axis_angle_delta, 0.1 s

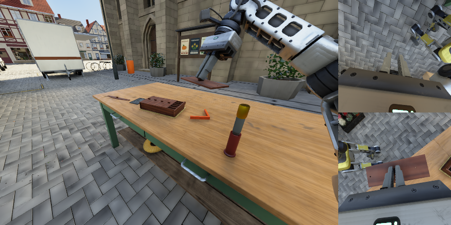R 438 -271 1087, 1 52 -85, 100 -1 0, 7. L 304 328 1032, 0 0 -100, -83 -56 0, 19. Base. Head -22 26. Camera 124 -33 1140, 83 -33 -44, -37 -93 0

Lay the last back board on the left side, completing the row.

right position: -1.1 -2.2 0.0; rotation: 0.00 0.00 -1.00 2.5; gripper: 0.0
left position: 1.6 -1.6 0.0; rotation: 0.00 0.00 -1.00 2.5
base: 0.0 0.0 0.5
head: 0.1 0.0
